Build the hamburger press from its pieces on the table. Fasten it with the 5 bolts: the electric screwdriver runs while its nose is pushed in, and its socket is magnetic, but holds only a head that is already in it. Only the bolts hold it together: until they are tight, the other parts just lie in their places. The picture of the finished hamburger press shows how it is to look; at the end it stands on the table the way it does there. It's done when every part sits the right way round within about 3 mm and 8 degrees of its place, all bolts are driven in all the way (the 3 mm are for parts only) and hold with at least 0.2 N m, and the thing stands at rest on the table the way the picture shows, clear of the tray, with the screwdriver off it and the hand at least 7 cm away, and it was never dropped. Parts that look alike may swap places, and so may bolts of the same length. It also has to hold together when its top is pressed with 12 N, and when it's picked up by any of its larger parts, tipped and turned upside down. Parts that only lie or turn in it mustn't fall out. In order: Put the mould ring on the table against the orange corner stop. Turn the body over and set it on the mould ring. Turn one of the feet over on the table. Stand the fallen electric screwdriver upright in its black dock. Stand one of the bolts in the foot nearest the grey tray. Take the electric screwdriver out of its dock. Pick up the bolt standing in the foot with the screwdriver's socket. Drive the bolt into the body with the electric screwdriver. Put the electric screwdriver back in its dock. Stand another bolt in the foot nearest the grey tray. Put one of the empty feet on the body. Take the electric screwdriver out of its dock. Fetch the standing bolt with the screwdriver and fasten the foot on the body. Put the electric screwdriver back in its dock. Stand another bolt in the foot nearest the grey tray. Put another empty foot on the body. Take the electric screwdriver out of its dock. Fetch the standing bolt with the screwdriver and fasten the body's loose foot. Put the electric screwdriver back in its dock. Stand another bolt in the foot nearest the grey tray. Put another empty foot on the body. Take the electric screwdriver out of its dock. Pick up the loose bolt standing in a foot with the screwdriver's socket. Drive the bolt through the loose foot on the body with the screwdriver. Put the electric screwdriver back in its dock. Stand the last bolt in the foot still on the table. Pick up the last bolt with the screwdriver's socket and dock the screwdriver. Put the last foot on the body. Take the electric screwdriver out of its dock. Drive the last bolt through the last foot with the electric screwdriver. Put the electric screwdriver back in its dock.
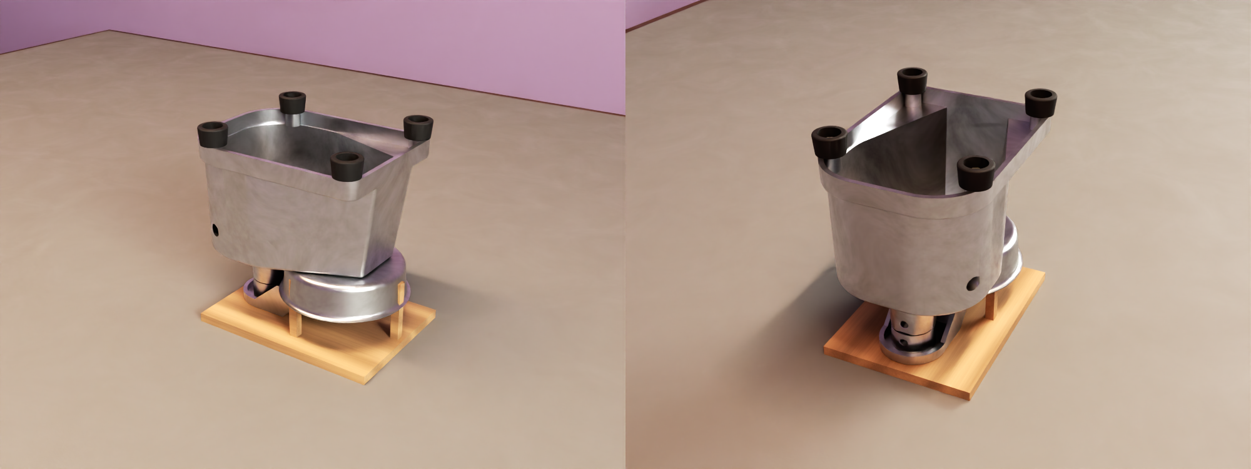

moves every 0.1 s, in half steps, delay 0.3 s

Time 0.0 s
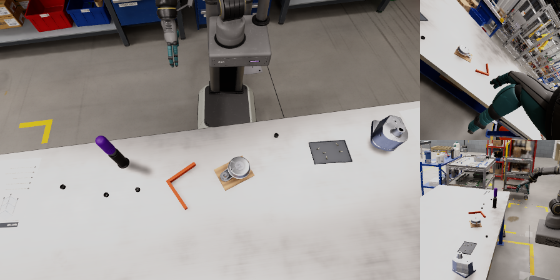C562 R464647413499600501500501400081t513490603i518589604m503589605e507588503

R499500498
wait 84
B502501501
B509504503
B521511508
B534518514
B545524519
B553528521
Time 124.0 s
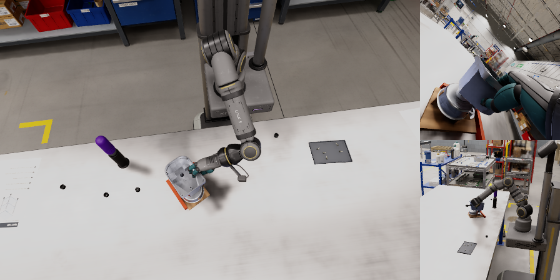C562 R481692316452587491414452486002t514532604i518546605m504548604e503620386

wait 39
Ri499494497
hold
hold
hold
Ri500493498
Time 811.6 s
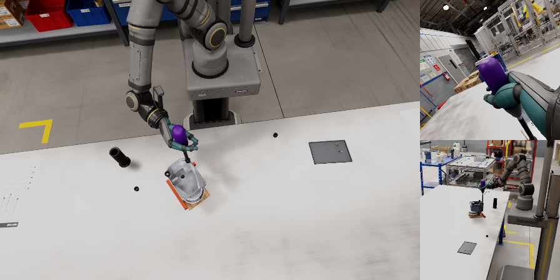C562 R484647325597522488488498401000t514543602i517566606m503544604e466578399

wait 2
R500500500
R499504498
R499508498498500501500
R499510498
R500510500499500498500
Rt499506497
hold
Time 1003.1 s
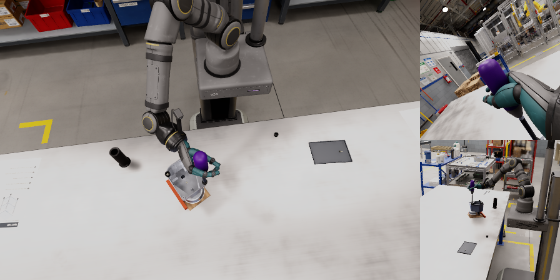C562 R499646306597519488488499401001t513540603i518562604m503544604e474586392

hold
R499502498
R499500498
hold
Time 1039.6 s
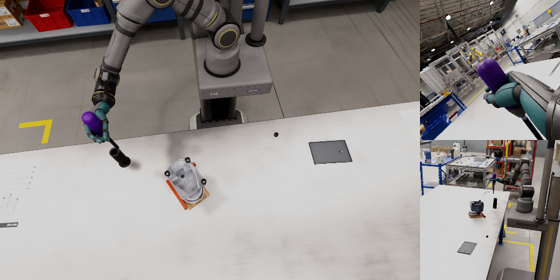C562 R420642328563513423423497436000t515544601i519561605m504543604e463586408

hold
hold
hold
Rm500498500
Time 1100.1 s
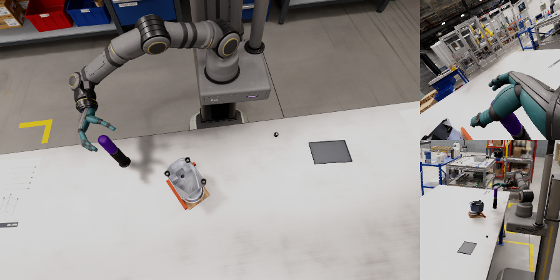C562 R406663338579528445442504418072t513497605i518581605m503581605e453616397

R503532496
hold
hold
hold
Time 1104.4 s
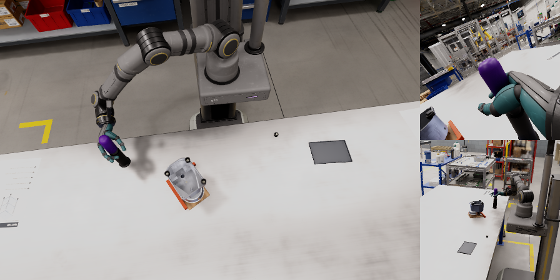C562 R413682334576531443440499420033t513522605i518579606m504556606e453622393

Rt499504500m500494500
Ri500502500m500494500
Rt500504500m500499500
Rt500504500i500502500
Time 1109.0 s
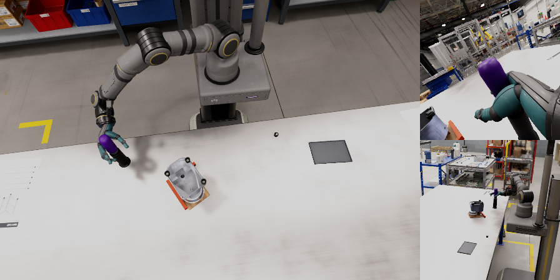C562 R413682334576531443440499420059t513507605i518587605m504571606e453622393

hold
hold
hold
hold
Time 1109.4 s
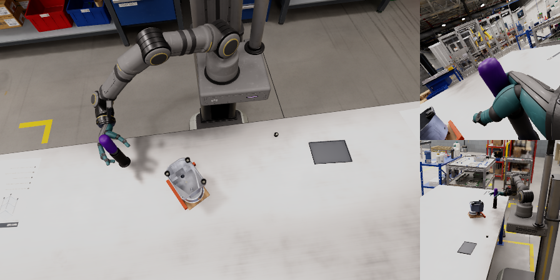C562 R413682334576531443440499420068t512503605i518592603m504575605e453622393

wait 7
Ri500499500
hold
Ri500498501
hold
hold
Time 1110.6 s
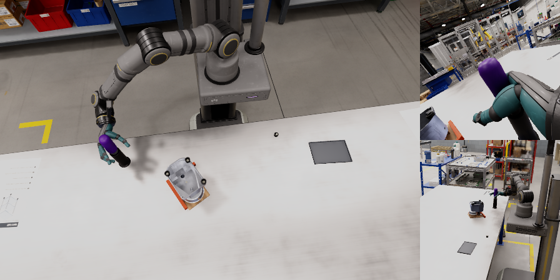C562 R413682334576531443440499420066t512503605i518588605m504575605e453622393

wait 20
R499500498
hold
R498500496
R499500498i500499500
R499500498i500497500
Ri500496500
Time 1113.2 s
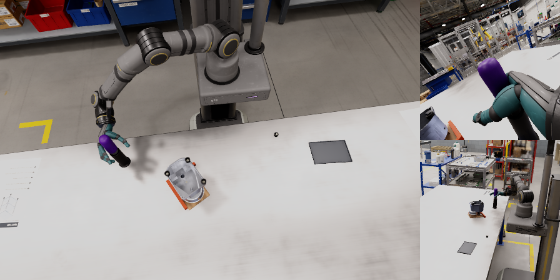C562 R413682334576531443440499420065t512503605i517586605m504575605e453622393

Ri500496500
Ri500496500
Ri501500500m500499500
Rt500504500i500496500m500495500
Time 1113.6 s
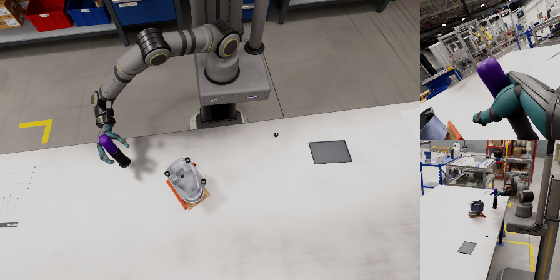C562 R413683334576531443440499420063t512503605i517582606m504575605e453622393

hold
Rt500504500m500495500
Rt500504500i500496500m500495500
Rt500504500m500495500
Rt500504500i500496500m500495500
Rt500504500i500496500m500495500
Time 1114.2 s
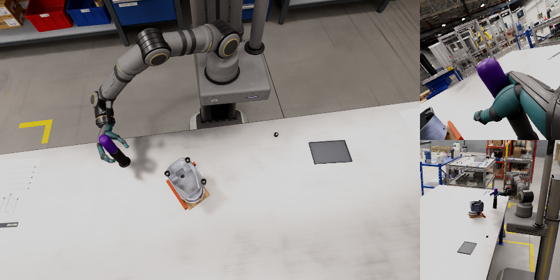C562 R413682334576531443440499420055t512506605i517576606m504570605e453622393

Rt500504500i500496500m500495500
Rt500504500i500496500m500495500
Rt500504500i500496500m500495500
Rt500504500i500496500m500495500
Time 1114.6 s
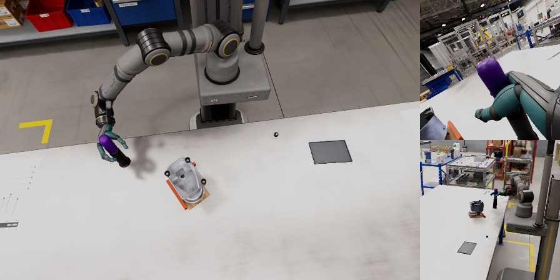C562 R413682334576531443440499420045t512511605i517572606m504564605e453622393

Rt500504500i500495500m500495500
Rt500504500i500495500m500495500
Rt500505500i500494500m500495500
Rt500505500i500494500m500495500
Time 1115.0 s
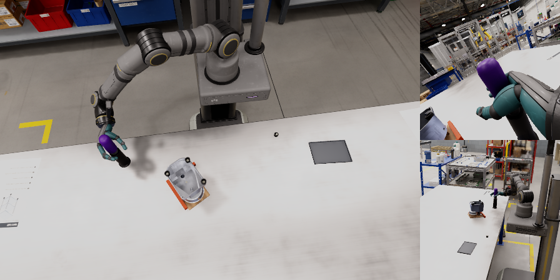C562 R413682334576531443440499420035t512515605i517567606m504558605e453622393

Rt500505500i500494500m500495500
Rt500505500i500494500m500495500
Rt500505500i500494500m500495500
Rt500505500i500499500m500495500
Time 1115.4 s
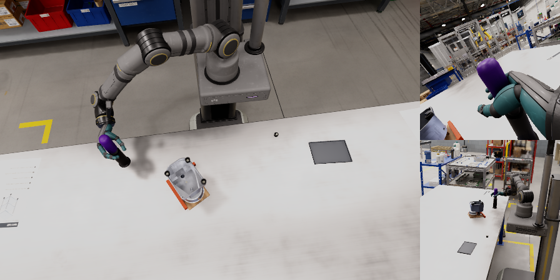C562 R413682334576531443440499420024t513520605i517561606m504552605e453622393

Rt500505500m500495500
Rt500505500m500495500
Rt500506500
Rt500506500
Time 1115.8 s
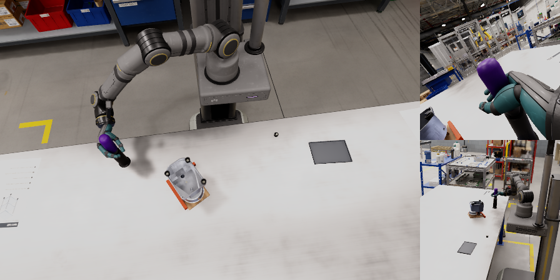C562 R412682334576531443440499420012t513526605i517555606m504547605e453622393

Rt500502499i500497499
Rt500504498i500494498m500498498
Rt501507497i500492498m500496498
Rt501509497m500496498
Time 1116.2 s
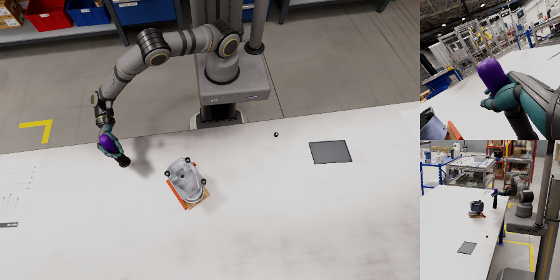C562 R413683334576531443440499420006t513531605i517556606m504542606e453622393

hold
Rt500505498m500496498
hold
hold
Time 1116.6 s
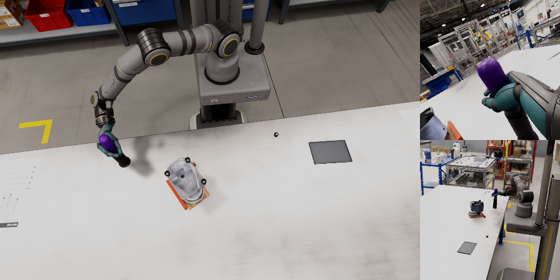C562 R413683334576531443440499420000t513536603i517550604m504541605e453622393

hold
hold
hold
hold
Rt499503499
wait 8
Rm500496498
hold
hold
hold
Rm501497498
Rt499502499
hold
hold
hold
hold
hold
hold
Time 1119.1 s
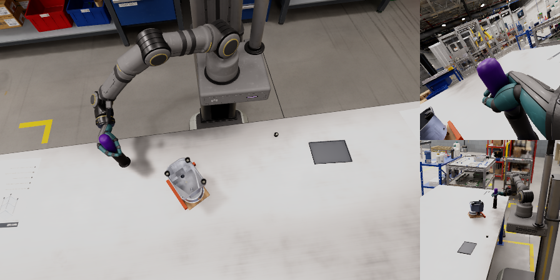C562 R412683334576531443440499420000t513536602i517549604m504539603e453622393

hold
R500492500t499504499i500498499
R500476500
R501450502
R499422503i500499500
R499402503
R500392500
R502390499e531440506
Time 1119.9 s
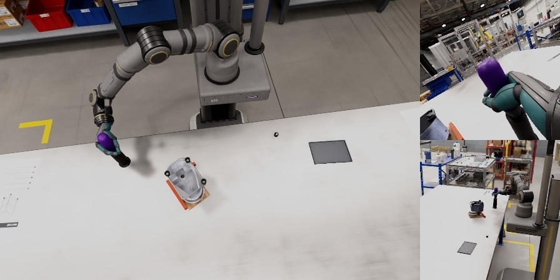C562 R412679334576530443440499420000t513537602i517548603m504539603e454621393

R502398499
R502416499
R501446497
hold
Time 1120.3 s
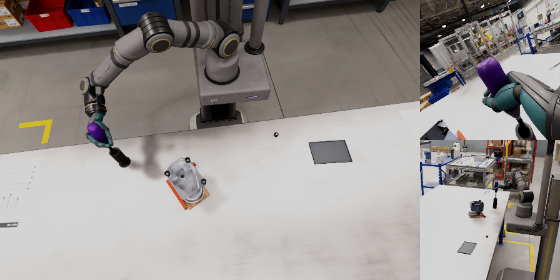C562 R412662334576531443440499420000t513537602i517548603m504539603e458611395

hold
R500496500499500503500
hold
hold
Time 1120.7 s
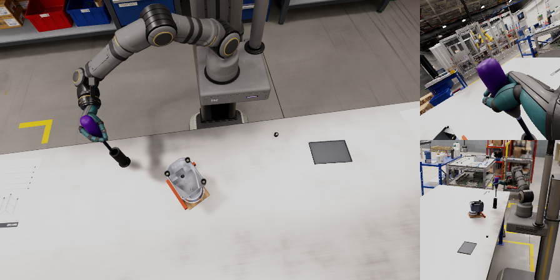C562 R412654334576530443440499420000t513537602i517548603m504539603e461606396

hold
R502496499
R502484499t498504499e501486497
R502466499e501468497
R500446500e499448498
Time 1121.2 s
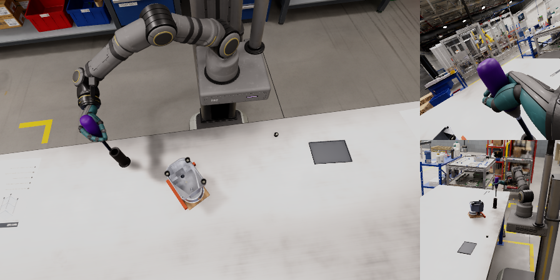C562 R412654334576531442440498420000t513537602i517548603m504539603e461606396

R500438500i500498500e499440498
R500442500e499442498
R502456499m500496498
Rt499505498
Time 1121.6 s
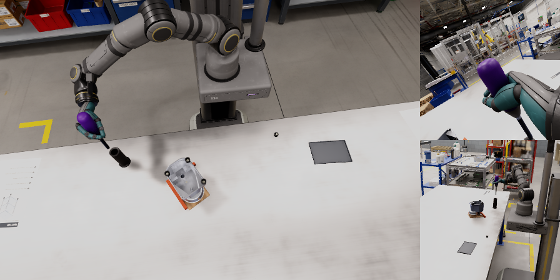C562 R412648334576531442440498420000t512536603i517548604m504539603e461602396

hold
hold
Rt499504499i500498499
hold
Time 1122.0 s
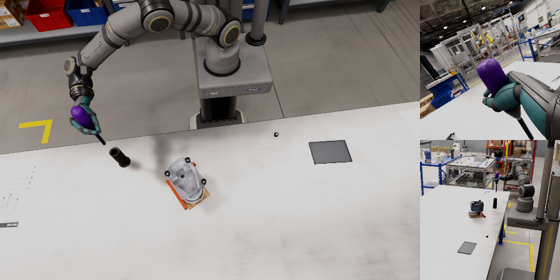C562 R412642334576531442440498420000t512537603i517548604m503538603e461595396

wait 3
B498504500
B495512500
B491523500
R505494502501500502500 B488533500
B484542500
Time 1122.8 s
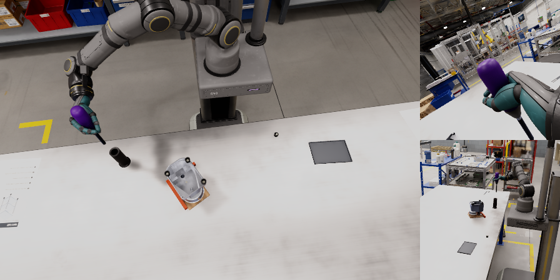C562 R412642334576531442440498420000t512536603i517548603m503538603e461595396

R503496501 B481550499
B478557499
B476563499
B475567500
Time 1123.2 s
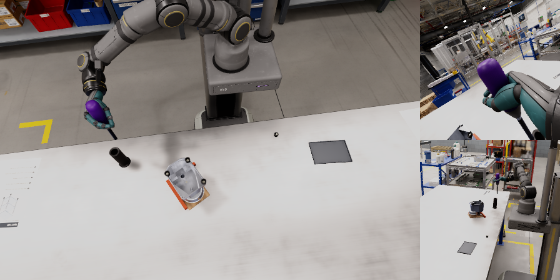C562 R424642339576531443440498420000t512536603i517548603m503538603e473594401

B474570500
B473570500
B473570499
B475567499
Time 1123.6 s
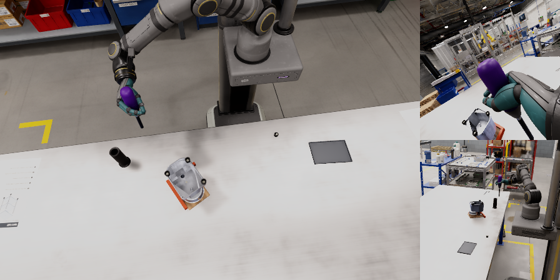C562 R447642351576531442440498420000t512536603i517548603m503538603e496594412

B476564500
B478558500
B480552500
B484543499
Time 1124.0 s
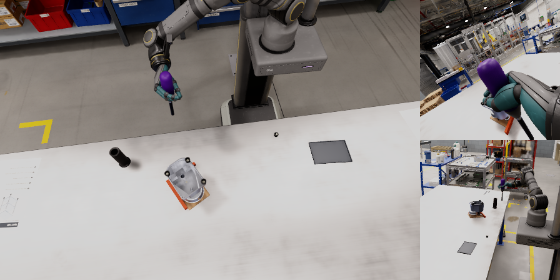C562 R473642363575531442440498420000t512536603i517548603m503538603e522594425

Rt499505498 B487534500
B491524500
B494514500
hold
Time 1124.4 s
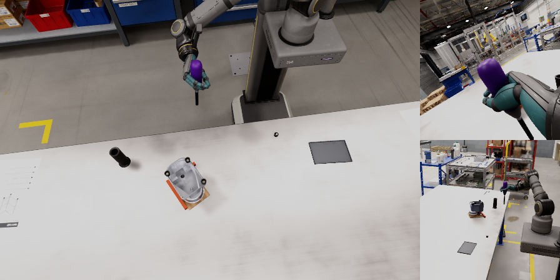C562 R494642373575531442440498420000t512536603i517548603m503538603e543594435

hold
hold
hold
hold
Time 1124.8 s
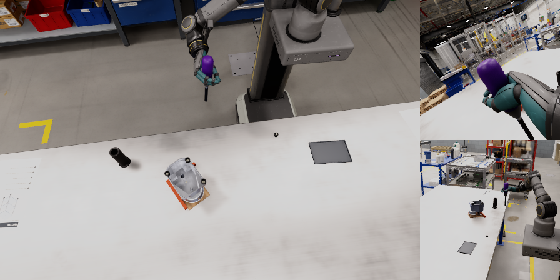C562 R501642376575531442440498420000t512537602i517548603m503538603e549594438

hold
hold
hold
hold
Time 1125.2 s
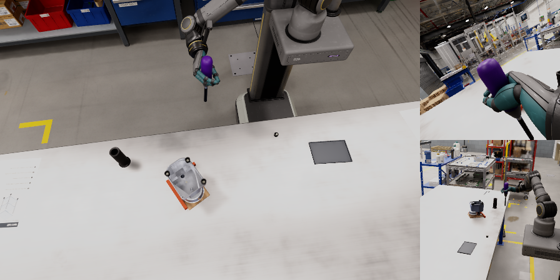C562 R500642376575531442440498420000t512537602i517548603m503538603e549594438

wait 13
R505484497
R512462496501498502500
R536442494500492500500
R564430493500484500500
R592436493500474500500
R607444492500468500500
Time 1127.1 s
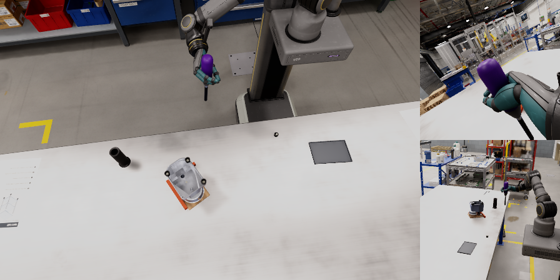C562 R501639376576531442440498420000t512537602i517548603m503538603e550593438

R613460494502464499500
R613472494502462499500
R610482497502462499500
R606490499500460500500
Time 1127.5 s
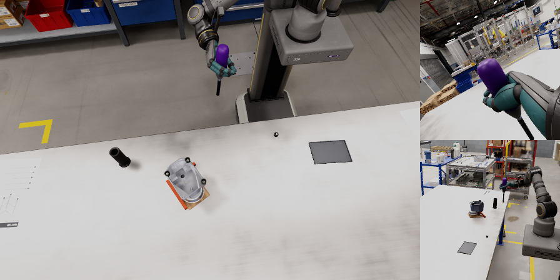C562 R515629375582531452451498413000t512537602i517548603m503538603e557586439

R600496500500460500500
R595502503500460500500
R590506502502460499500
R586512504502462499500
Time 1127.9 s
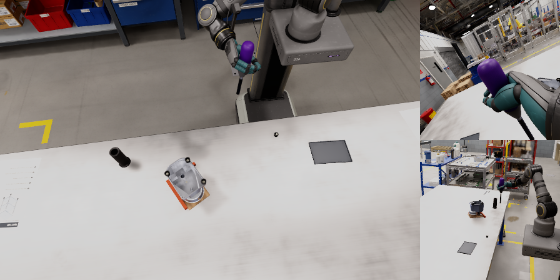C562 R532626375591530470469499405000t512537602i517548603m503538603e563581440

R581516502502462499500
R574520503500462500500
R569524501502462499500
R564530502502462499500
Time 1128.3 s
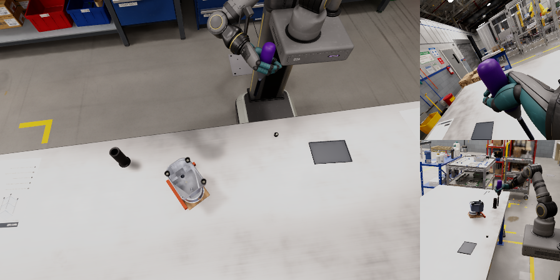C562 R547628376595529490490499401000t512537602i517548603m503538603e566580439

R562536501502462499500
R556540499500462500500
R552544499500462500500
R545548499500462500500
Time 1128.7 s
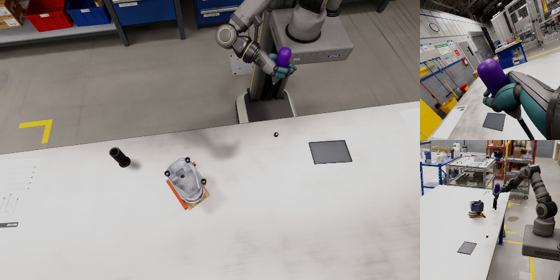C562 R558632376595528510511500401000t512537602i517548603m503538603e567581436

R539554497502462499500
R536562494502462499500e478548464
R531570490500462500500
R526578486500464500500e465570464
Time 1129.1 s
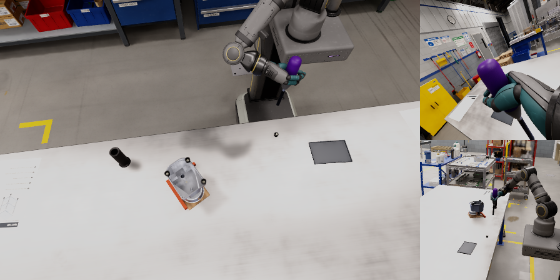C562 R566639377591528530531500405000t512537602i517548603m503538603e566585430

R519592481500466500500e461586462
R512606475501468502500
R505610472498476501500
R502604470499484503500
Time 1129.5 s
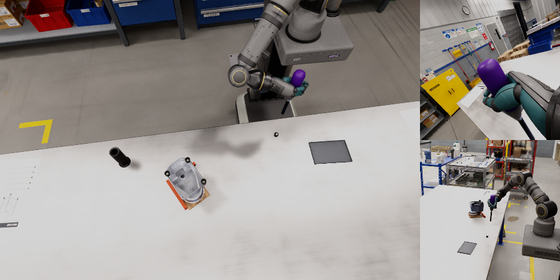C562 R571651376583526549550500414000t512537602i518548603m503538603e562594424

R500588475
R501570481
R501548490
R500526496498500501500
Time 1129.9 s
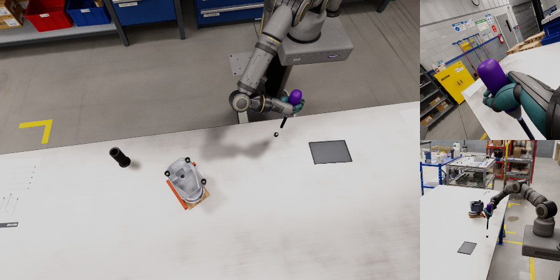C562 R572668372576526559562500421000t512537602i518548603m503538603e557611417

hold
R500500500
hold
hold
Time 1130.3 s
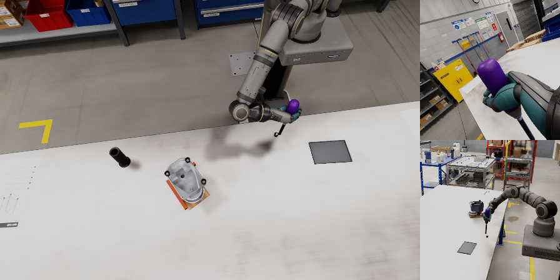C562 R572676370576527560562501422000t512537602i518548603m503538603e556620415

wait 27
R498500501500500500500
R496502502
R495506503502500499500
R493508504504500498500
R492510507
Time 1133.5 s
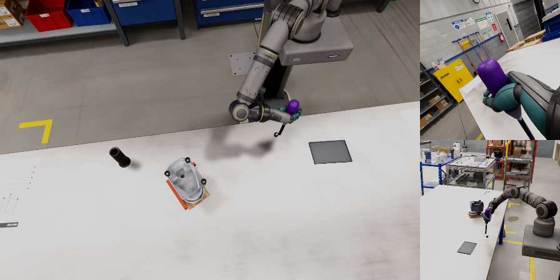C562 R572676370576526560562500422000t512537602i518548603m503538603e556620415

R492510507504500498500
R494510506
R496508502503500501500
R498506501
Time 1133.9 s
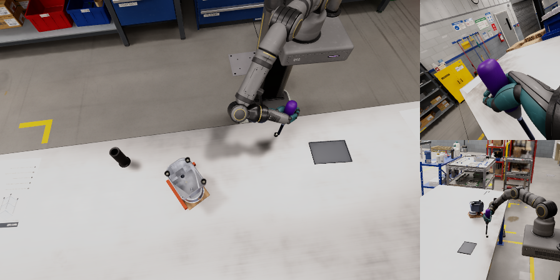C562 R571677371576524560562501422000t512537602i518548603m503538603e556622415

R500502500
hold
hold
hold
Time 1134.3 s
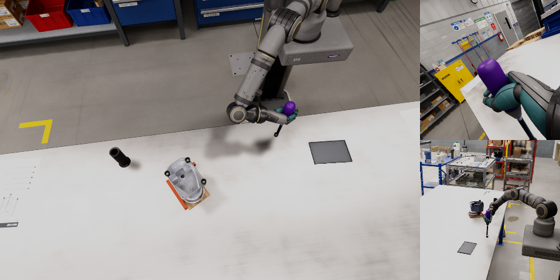C562 R570679371576523561562502422000t512537602i518548603m503538603e555624415

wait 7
R499498498
R499500498
hold
R500502500
R500502500
R500502500
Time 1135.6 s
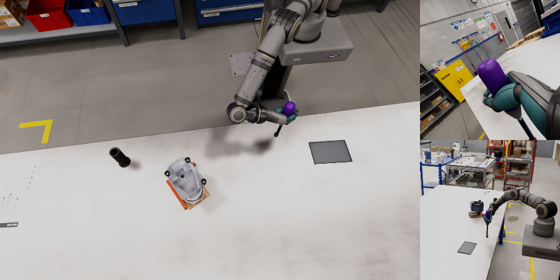C562 R570679371576523561562502422000t512537602i518548603m503538603e555624415

R500502500
R500502500
R500498500
hold
